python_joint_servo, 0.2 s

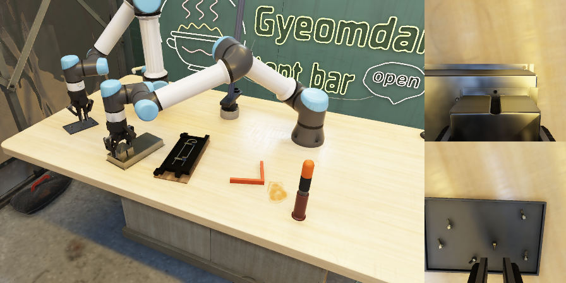R joints -48 2 136 138 90 -118, 410 -609 56, 0 -1 -100, -94 34 0, 16. L joints 44 56 50 106 90 123, 559 -254 55, 0 0 -100, 98 -20 0, 68. Camera 1407 564 811, -76 -36 -54, -43 90 0
right.servo_j([-0.835, 0.029, 2.380, 2.409, 1.574, -2.061])
right.gripper.move(0.016)
left.servo_j([0.774, 0.971, 0.880, 1.854, 1.573, 2.139])
left.gripper.move(0.068)

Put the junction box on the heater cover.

left.servo_j([0.771, 0.972, 0.878, 1.850, 1.567, 2.136])
left.gripper.move(0.077)
